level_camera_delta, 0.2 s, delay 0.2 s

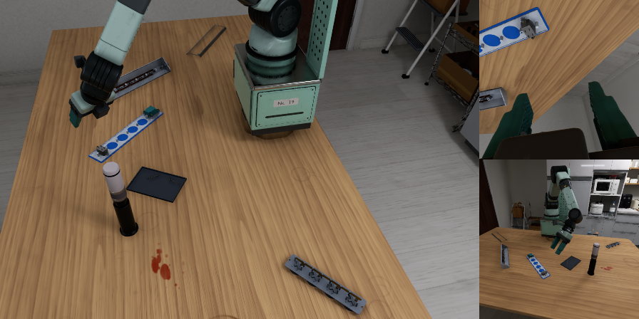R -398 654 834, -46 82 35, -66 -5 -75, 62. Camera 859, 1 70 72, 100 -2 0

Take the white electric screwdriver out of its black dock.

R532469417489498481500
